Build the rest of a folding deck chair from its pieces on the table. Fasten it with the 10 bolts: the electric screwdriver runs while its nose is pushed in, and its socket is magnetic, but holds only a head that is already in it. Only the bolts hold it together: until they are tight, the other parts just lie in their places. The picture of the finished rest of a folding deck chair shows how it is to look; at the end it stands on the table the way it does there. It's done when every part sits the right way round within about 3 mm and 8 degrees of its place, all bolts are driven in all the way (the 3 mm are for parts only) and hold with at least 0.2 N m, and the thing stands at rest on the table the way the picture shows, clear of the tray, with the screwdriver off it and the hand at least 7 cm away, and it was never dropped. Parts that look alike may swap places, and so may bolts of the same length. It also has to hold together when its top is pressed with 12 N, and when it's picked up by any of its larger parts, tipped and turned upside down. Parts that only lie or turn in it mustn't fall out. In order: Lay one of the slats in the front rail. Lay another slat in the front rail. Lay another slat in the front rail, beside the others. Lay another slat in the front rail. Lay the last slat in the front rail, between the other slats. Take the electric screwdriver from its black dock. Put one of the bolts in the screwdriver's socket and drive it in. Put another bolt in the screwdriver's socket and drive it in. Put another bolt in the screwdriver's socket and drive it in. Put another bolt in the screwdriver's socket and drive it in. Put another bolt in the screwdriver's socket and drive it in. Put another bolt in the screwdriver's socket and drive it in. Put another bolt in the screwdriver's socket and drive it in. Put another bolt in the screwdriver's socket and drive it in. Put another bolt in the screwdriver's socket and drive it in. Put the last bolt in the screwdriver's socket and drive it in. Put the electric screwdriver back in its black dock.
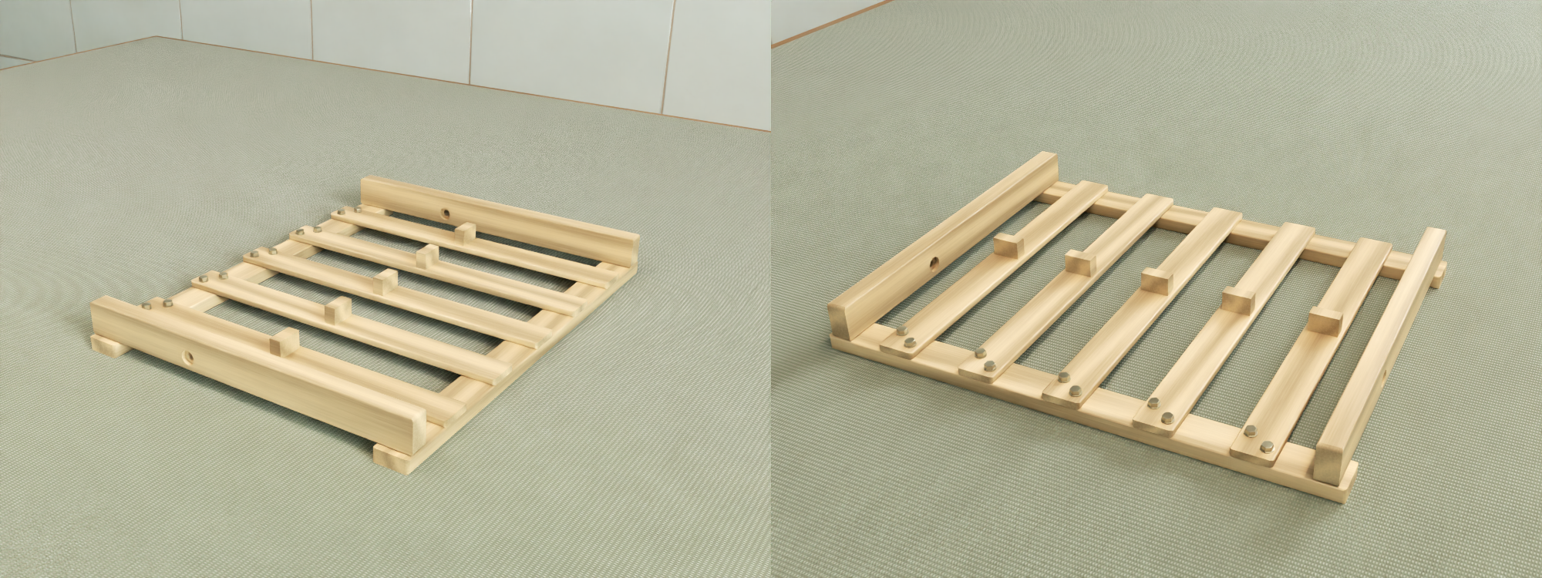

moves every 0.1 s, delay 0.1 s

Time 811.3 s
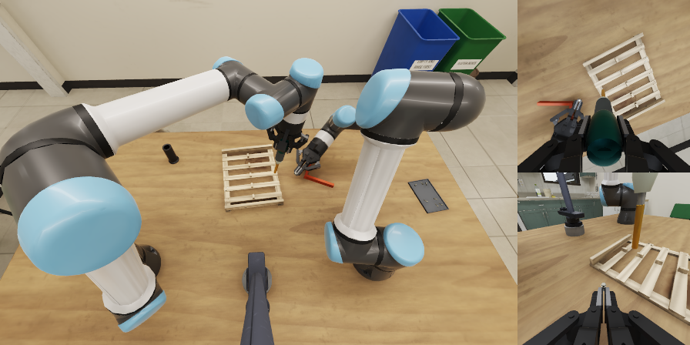C558 R539698375437540433427500568002 L521647370491600505405490531037

L527494511497494495500
L520500508498496496500
L513506505499497497500
L507511502499498498500
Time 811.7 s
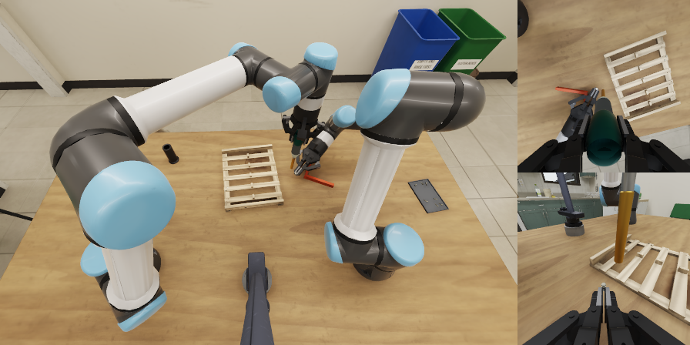C558 R539698375437540433427500568002 L533645375498600499402498522037

L502510500
L500504500
hold
hold
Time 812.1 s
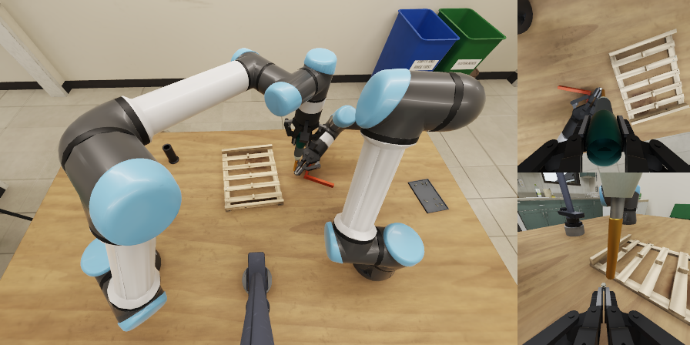C558 R539698375437539433427500568002 L535649375500600498402500520037

hold
hold
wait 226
L501500500
L503501498500498500500
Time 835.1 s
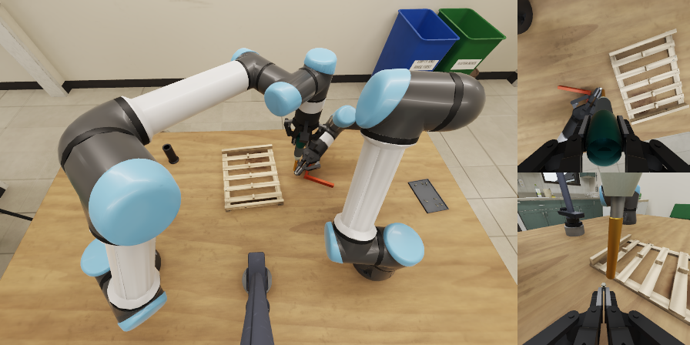C558 R539698375437540433427500568002 L535649375500600498402500520037

L504501497500497500500
L504501497500497500500
L503502498
L501502499
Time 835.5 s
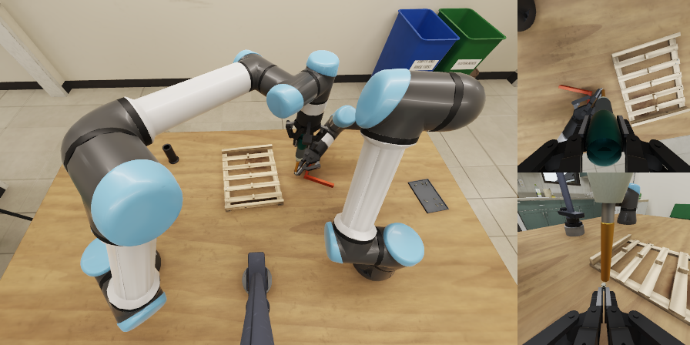C558 R539698375437540433427500568002 L537650374499600498401500516037

R500499500 L500502500
L500502501
hold
hold
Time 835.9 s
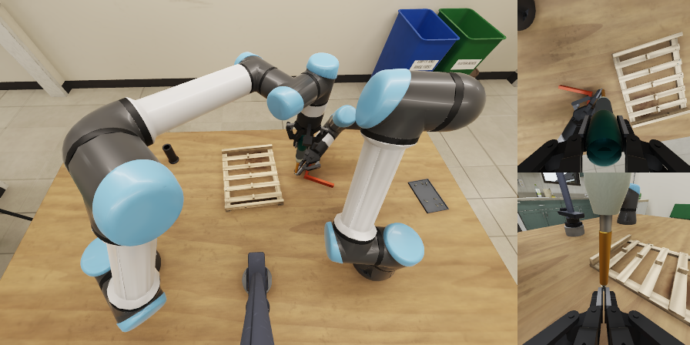C558 R539697375437540433427500568002 L537651374499600498401500516037

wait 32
L500500499
L500501499
hold
L500501500
hold
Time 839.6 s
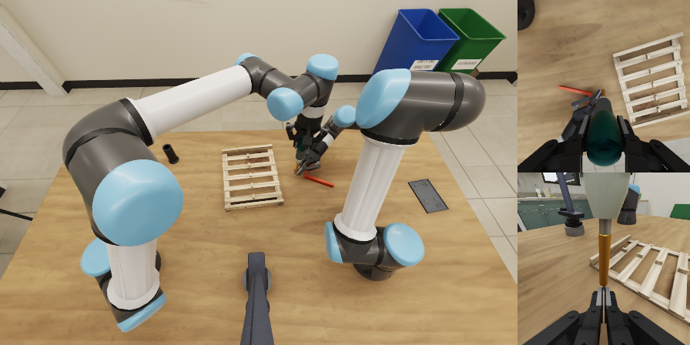C558 R539697375437540433427500568002 L537652374499600498401500516037

L500501500
hold
L500500500
L500500500
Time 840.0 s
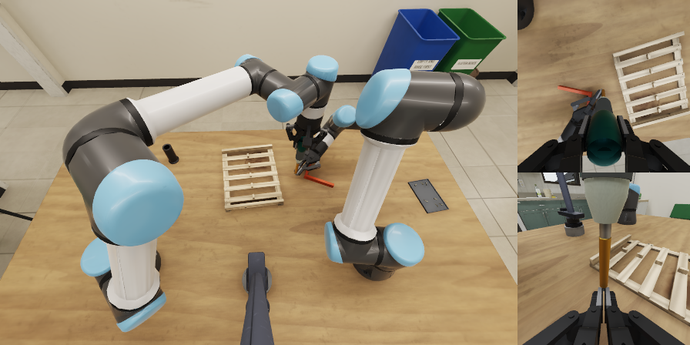C558 R539697375437539433427500568002 L537653374499600498401500516037

hold
L500500500
hold
L500500500
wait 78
R500500500500500500514
R500500500500500500505
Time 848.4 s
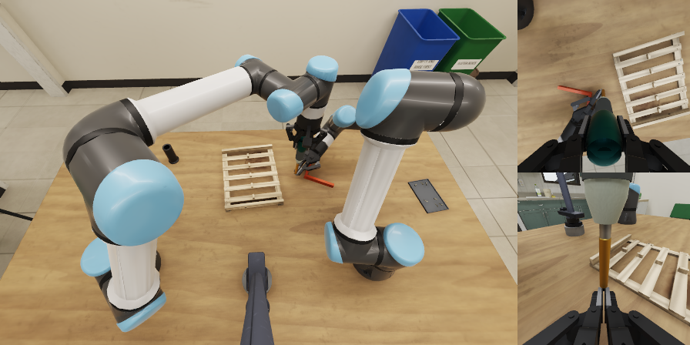C558 R539698375437540433427500568002 L537653374499600498401500516037

hold
hold
R502499502 L500497500
R506496507 L499490499
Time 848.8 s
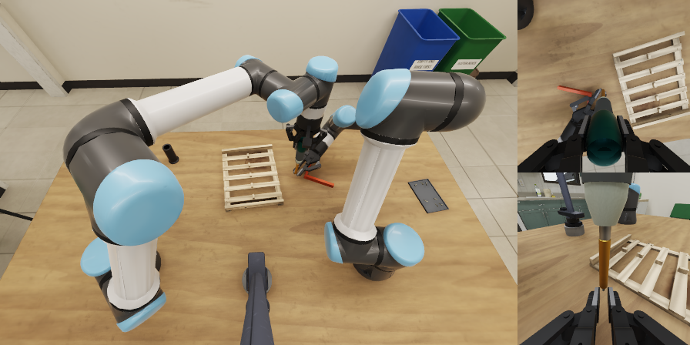C558 R539698375437540433427500568011 L537653374499600498401500516037

R510494510 L496485499
R514493509500499500500 L489487500501502500500
R518495505502497499503 L479494501500504500500
R522498500504495497500 L468499502500506500500
